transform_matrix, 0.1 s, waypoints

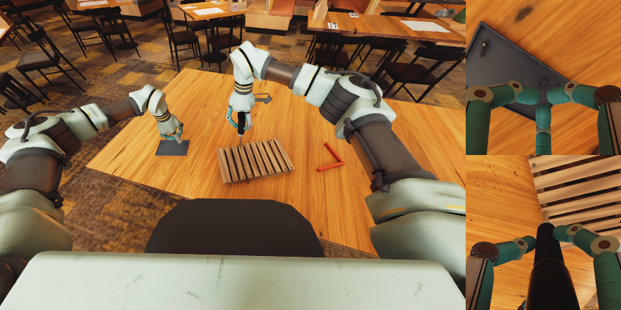R 566 -16 166, 0 3 -100, -87 49 1, 26, tips 0 -18 145, 28 5 146, -11 13 145. L 587 277 46, 13 -5 -99, 91 -39 14, 12, tips 0 14 133, 12 -7 133, -12 -7 132. Base. Camera 93 4 600, 59 1 -81, 2 -100 0
right matrix: -0.491 -0.871 0.003 0.566 -0.871 0.491 0.027 -0.016 -0.025 0.011 -1.000 0.166; gripper: 0.026; thumb: 0.000 -0.018 0.145; index: 0.028 0.005 0.146; middle: -0.011 0.013 0.145
left matrix: 0.389 0.912 0.127 0.587 0.921 -0.385 -0.053 0.277 0.001 0.137 -0.991 0.046; gripper: 0.012; thumb: 0.000 0.014 0.133; index: 0.012 -0.007 0.133; middle: -0.012 -0.007 0.132
base: 0.000 0.000 0.000

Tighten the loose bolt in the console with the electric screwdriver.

right matrix: -0.493 -0.870 -0.010 0.564 -0.870 0.492 0.023 -0.020 -0.015 0.020 -1.000 0.140; gripper: 0.028; thumb: 0.000 -0.020 0.145; index: 0.029 0.006 0.146; middle: -0.013 0.013 0.145
left matrix: 0.389 0.913 0.124 0.589 0.921 -0.385 -0.053 0.278 0.000 0.135 -0.991 0.045; gripper: 0.011; thumb: 0.000 0.013 0.133
